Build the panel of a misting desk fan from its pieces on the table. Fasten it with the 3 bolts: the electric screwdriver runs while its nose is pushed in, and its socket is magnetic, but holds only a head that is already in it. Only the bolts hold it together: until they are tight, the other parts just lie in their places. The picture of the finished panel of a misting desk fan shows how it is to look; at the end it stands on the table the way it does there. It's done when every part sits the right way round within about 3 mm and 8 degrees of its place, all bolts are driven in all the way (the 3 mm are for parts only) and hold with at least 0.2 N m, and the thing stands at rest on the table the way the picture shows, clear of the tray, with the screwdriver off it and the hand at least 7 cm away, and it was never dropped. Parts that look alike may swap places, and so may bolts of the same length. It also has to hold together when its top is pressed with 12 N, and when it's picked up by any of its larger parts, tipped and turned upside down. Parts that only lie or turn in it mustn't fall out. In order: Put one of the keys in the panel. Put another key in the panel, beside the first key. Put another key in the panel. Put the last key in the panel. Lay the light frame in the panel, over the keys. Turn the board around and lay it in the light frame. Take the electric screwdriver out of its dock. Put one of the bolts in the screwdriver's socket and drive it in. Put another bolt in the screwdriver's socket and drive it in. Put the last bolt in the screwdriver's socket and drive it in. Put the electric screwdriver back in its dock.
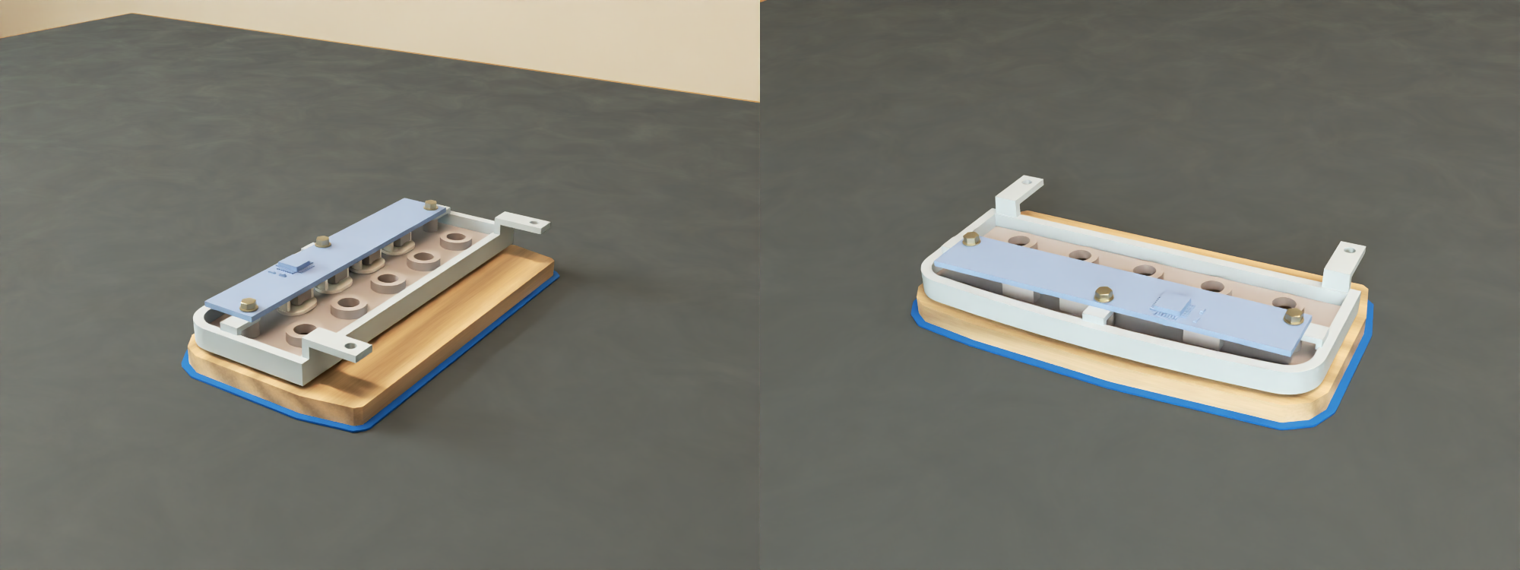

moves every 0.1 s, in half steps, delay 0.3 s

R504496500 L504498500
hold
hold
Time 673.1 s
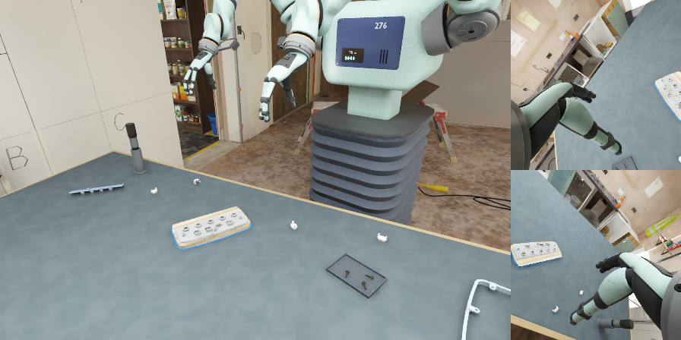C526 R454547500500600499434499425081t513490603i518589604m503589605e499451559 L510542412499600499567501575081t513510603i518411604m503411605e582453414

hold
hold
L502496500
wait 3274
B500495502
B501485506
B503473512
B504461516
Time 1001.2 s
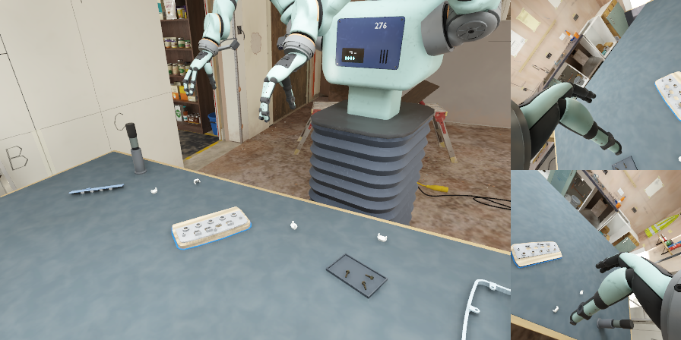C526 R454547499501600499434500425081t513490603i518589604m503589605e500451559 L510542412499600499566501575081t513510603i518411604m503411605e582453414

B505452520
B506446523
B507442524
B507441525
B506443524
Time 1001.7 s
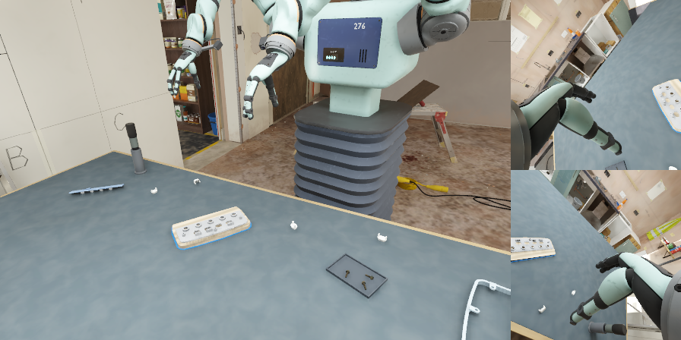C526 R438547503501600499438500421081t513490603i518589604m503589605e483451564 L498542419499600499562501578081t513510603i518411604m503411605e572453424

R508494497 B505447522
B505455519
B504464515
B502475510
B501488505
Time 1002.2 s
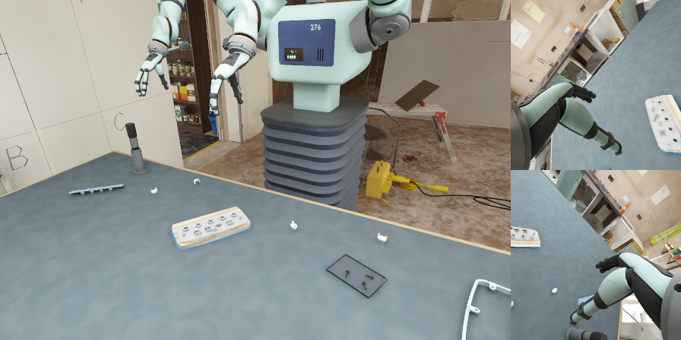C526 R412547507501600499446500416081t513490603i518589604m503589605e451451572 L479543429499600499555501584081t513510603i518411604m503411605e554453440

hold
hold
hold
hold
hold
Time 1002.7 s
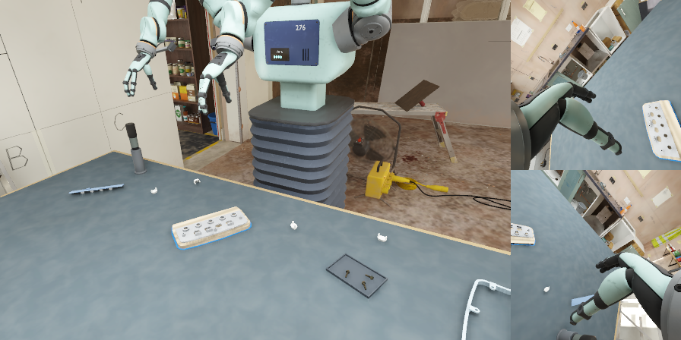C526 R405547507501600499448500415081t513490603i518589604m503589605e439450574 L475542431499600499552501585081t513510603i518411604m503411605e547453445

hold
hold
hold
hold
hold
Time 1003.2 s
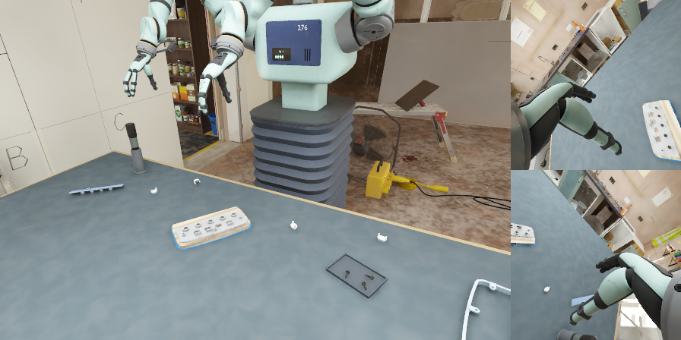C526 R404547508501600499448500415081t513490603i518589604m503589605e439451574 L474542431499600499553501585081t513510603i518411604m503411605e546453446

hold
hold
hold
hold
hold
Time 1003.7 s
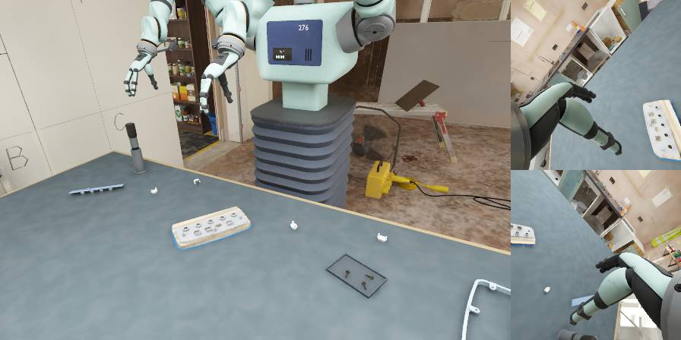C526 R405547507501600499448500415081t513490603i518589604m503589605e439451574 L475542431499600499553501585081t513510603i518411604m503411605e546453445

hold
hold
hold
hold
hold
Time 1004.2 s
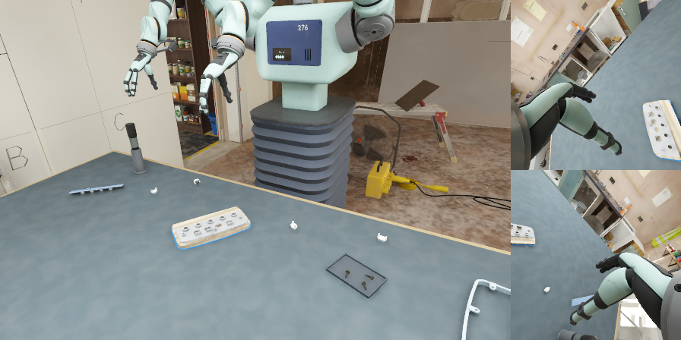C526 R405547507501600499448500415081t513490603i518589604m503589605e439451574 L475542431499600499553501585081t513510603i518411604m503411605e546453445

hold
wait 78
Ri499500500m500492500
Ri497500500m500471494
Ri496500500m501454476
Ri496500500m502458464
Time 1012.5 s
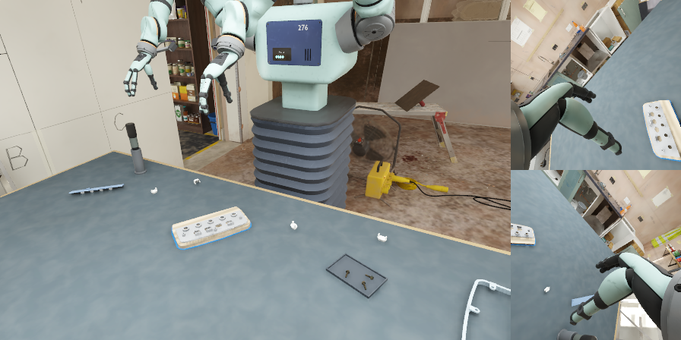C526 R405547507501600499448500415081t513490603i518589604m503589605e439451574 L475542431499600499553501585081t513510603i518411604m503411605e546453445

Rm503476467
hold
hold
Rm500500495
hold
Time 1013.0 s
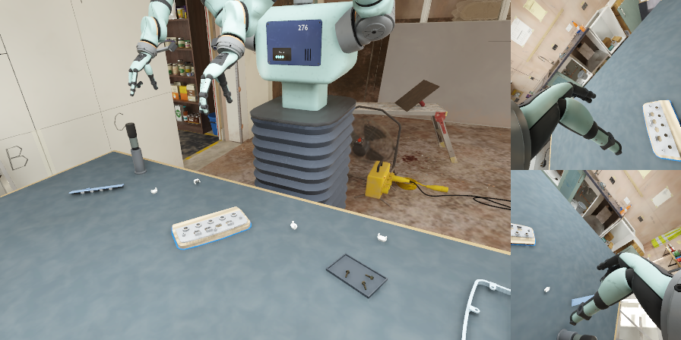C526 R405547507501600499448500415061t513490603i513588604m505538572e439451574 L475542431499600499553501585081t513510603i518411604m503411605e546453445

hold
hold
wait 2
R502500500t500501500i499500500
R502510498i499500500
R502522496t500504501i500496501
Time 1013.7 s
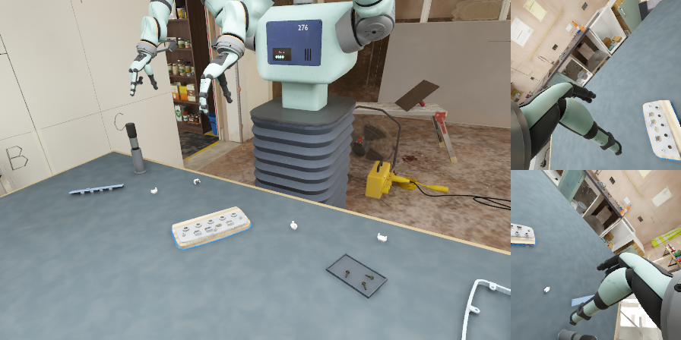C526 R405547507501600499448500415060t513489603i513588604m505537562e439451574 L475542431499600499553501585081t513510603i518411604m503411605e546453445

R501538494t500506502i501497501
R499554492t500516503i501488503m500500499
R500564486t501528501i501476503m500500497
R502568484498502500500t501527500i501475502
R500568486498502502500t502532495i502468497m500500497e449678563
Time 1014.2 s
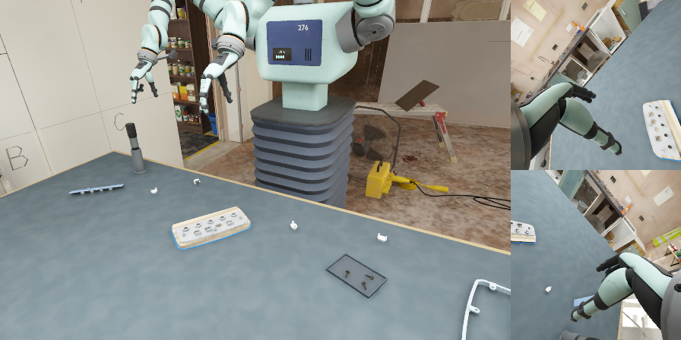C526 R405554506501600499448500415054t513494605i513584605m505537562e432459578 L475542431499600499553501585081t513510603i518411604m503411605e546453446

R497568488498502502500t502525492i502477493m500500497
R499572488t499500499i499499497m500500503
R500578486i498508500
R502582482t498484503i498515502
R502586480500502502500t499491501i499508501
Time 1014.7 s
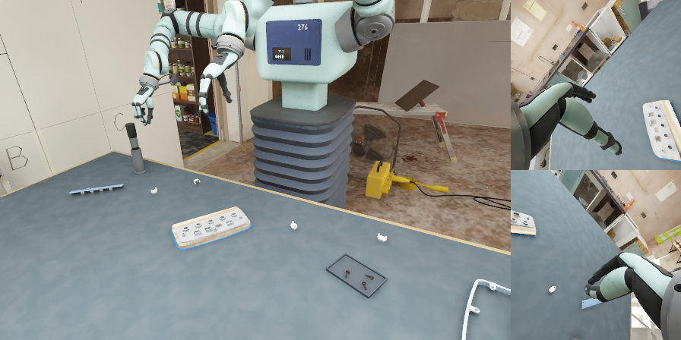C526 R403574502501600498446499416000t515535601i515545604m505537558e418498591 L474542431499600499553501585081t513510603i518411604m503411605e546453445

R498590482t500492500i500507500
R496594481i500504500
R496594481498500500500t500497500
R498592484498502500500
R498584484498502502500
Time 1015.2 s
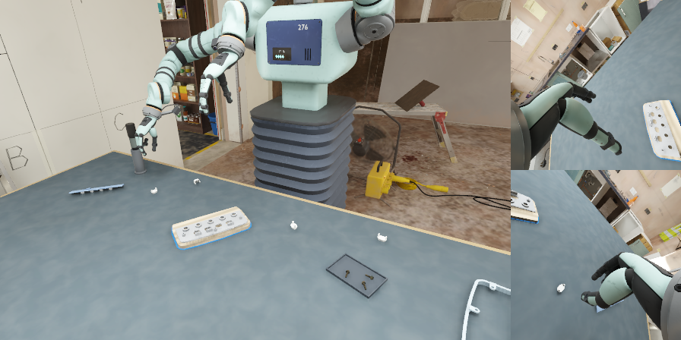C526 R402599497501600498446499416017t513519604i513560605m505537562e419529588 L475542431499600499553501585081t513510603i518411604m503411605e546453445

R500568486
R501546490
R502526496
R502508500
hold
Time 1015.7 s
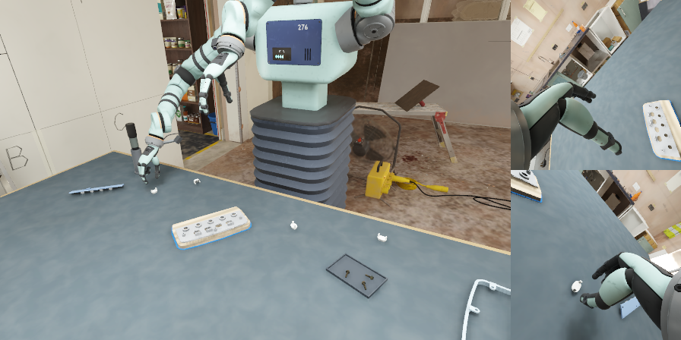C526 R401623493502600497445499417021t513516604i513562605m505537562e425548581 L475542431499600499553501585081t513510603i518411604m503411605e546453445

hold
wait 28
R502498500
R504502500
R504506498t500502500i500499500
R507512495502500502500t500501500
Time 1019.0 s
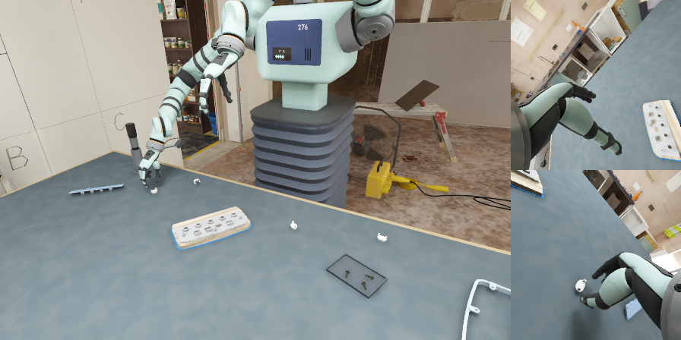C526 R401625492501600497445498417021t513516604i513562605m505537562e426551579 L475542431499600499553501585081t513510603i518411604m503411605e546453445

R507516493t500501500
R507512495
R504506496502500500500
hold
R504498500
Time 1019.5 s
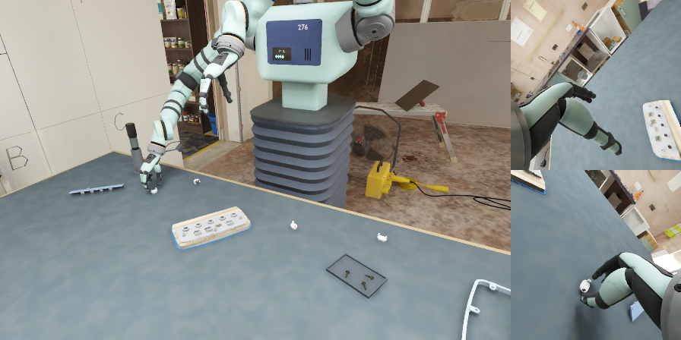C526 R402628491501600498445499417019t513517604i513561605m505537562e427554577 L475542431499600499553501585081t513510603i518411604m503411605e546453445

hold
R502496500
hold
hold
hold
hold
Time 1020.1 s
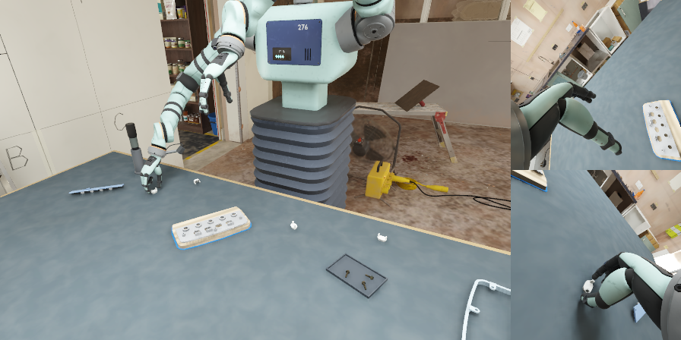C526 R402630491501600499445499417019t513518604i513561605m505537562e428555576 L475542431499600499553501585081t513510603i518411604m503411605e546453446

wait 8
Ri500499500
Rt500504500i500495500
hold
Rt500504500i500495500
Rt500504500i500495500
Ri500495500
Rt500503500
Rt500501500i500497499
Rt500505499i501494498m500500498
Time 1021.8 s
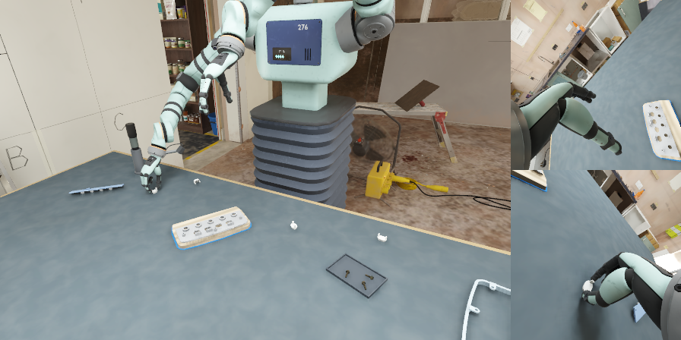C526 R402630491501600499445499417012t513522604i513556606m505537562e428555576 L475542431499600499553501585081t513510603i518411604m503411605e546453445

Rt500506499i501493498m500500497
Rt500508498i501493498
Rm500500497
hold
Rm500500497
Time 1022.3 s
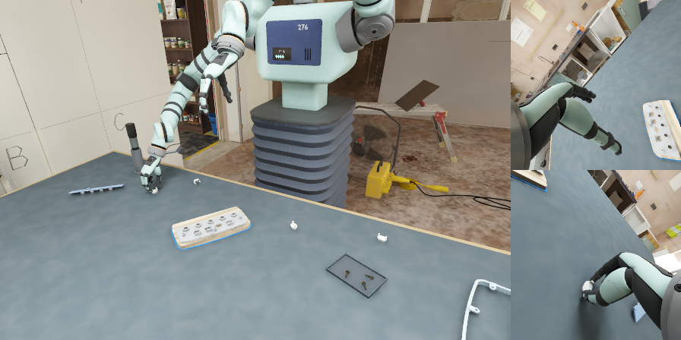C526 R402630491501600499445499417010t513523605i513553605m505537560e428555576 L475542431499600499553501585081t513510603i518411604m503411605e546453445

hold
Rm500500497
hold
hold
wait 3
Rt501507498
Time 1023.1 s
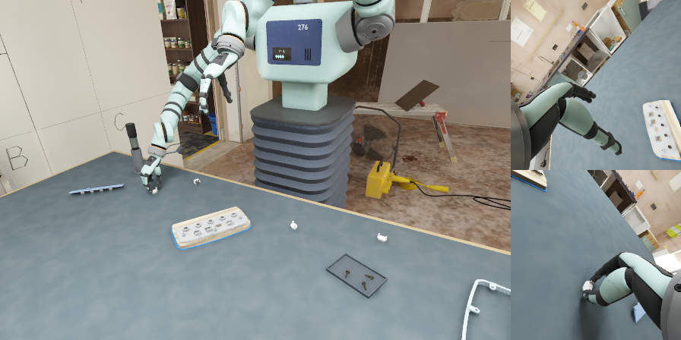C526 R402630491501600499445499417009t513523604i513553605m506537555e428555576 L475542431499600499553501585081t513510603i518411604m503411605e546453445

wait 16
R502492500
R504484500
R509472493500502500500t501507499
R518462484502504498500
R532452469504508496500
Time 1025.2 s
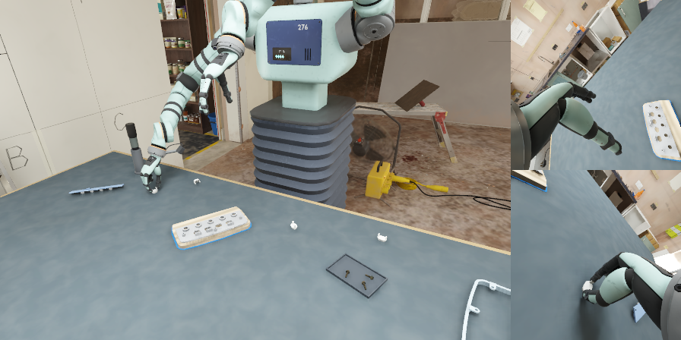C526 R402629491501600499445499417009t513523604i513553605m506537555e427554576 L475542431499600499553501585081t513510603i518411604m503411605e546453445

R543446452507512495500
R555446442509516493500
R560448434509518493500
R562456430509518493500
R564466429511516493500t501507498
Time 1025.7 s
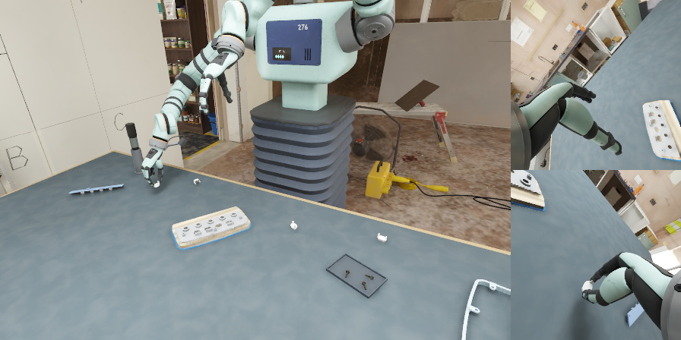C526 R408619484503600502440503420009t513523605i513553605m506537555e427555573 L475542431499600499553501585081t513510603i518411604m503411605e546453445

R566476427511518493500
R571486425509520491500
R571494425509518491500
R571500425509518491500e543512400
R571508425507520491500
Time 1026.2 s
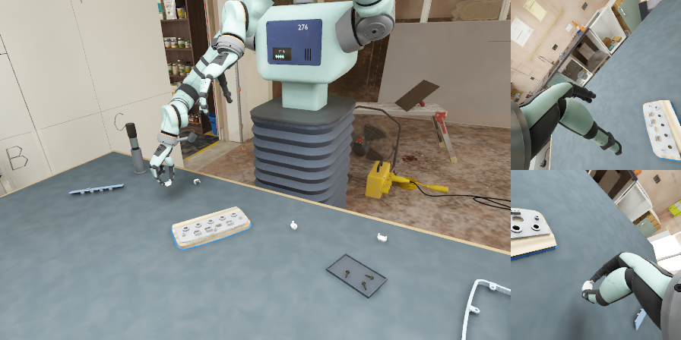C526 R425609464512599509428515433009t513523604i513553605m506537555e431563551 L475542431499600499553501585081t513510603i518411604m503411605e546453446

R568514429507518491500
R568520433505518490500
R566528433505518490500
R557532442505516490500
R545532455503512494500
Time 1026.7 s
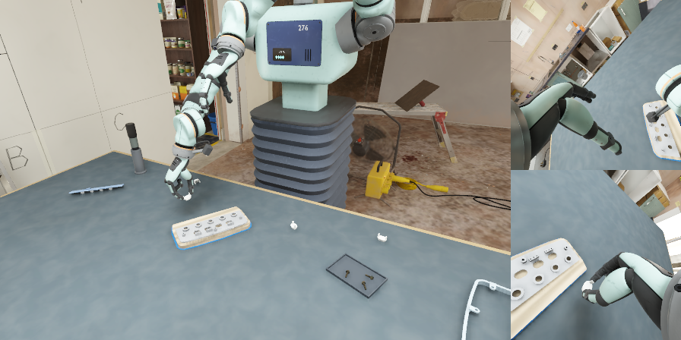C526 R444611443524596514419528449009t513523604i513553605m506537555e444566524 L475542431499600499553501585081t513510603i518411604m503411605e546453446

R527526471500508496500
R512518485
R502510496
R500502502
hold
